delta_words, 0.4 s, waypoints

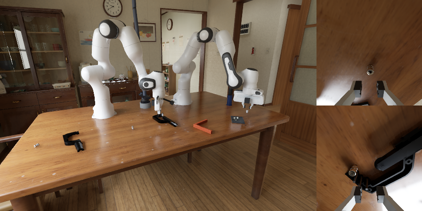R -3 401 1137, 0 100 0, -14 0 -99, 26. L 664 406 1198, 4 100 5, 80 0 -60, 26. Camera 1218, -1 30 95, 100 3 0

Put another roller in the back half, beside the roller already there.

R left 84 down 2 near 87 ccw 26 L right 0
